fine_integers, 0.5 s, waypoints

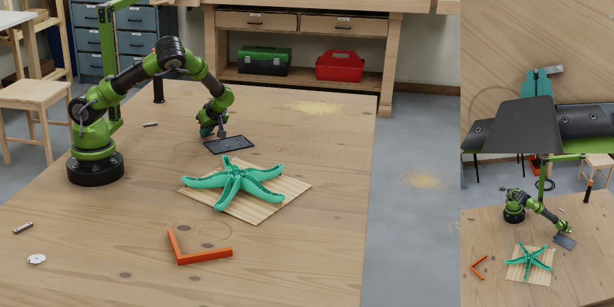R 245 331 23, -43 43 -79, 71 71 0, 6. Camera 788 -1380 809, -23 87 -44, 97 25 -1
24502,33122,2322,-9623,-23236,-3305,618

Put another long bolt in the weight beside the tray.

24502,33122,2122,-9665,-23315,-3286,2118
